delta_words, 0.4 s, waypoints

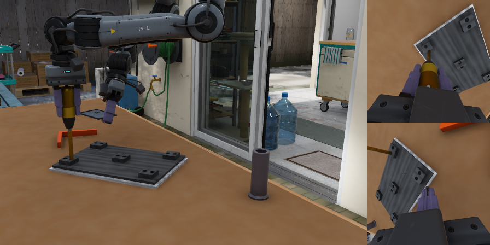R -247 316 1224, -13 82 -56, -40 47 78, 2. L -306 236 1000, 1 100 -1, 91 0 42, 35. Base. Camera 400, 0 26 97, 100 -1 0

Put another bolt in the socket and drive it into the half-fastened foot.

R right 21 up 3 near 91 tipaway 1 ccw 19 tipleft 17 close 1 L right 2 down 6 away 2 tipaway 0 close 10 B500500500
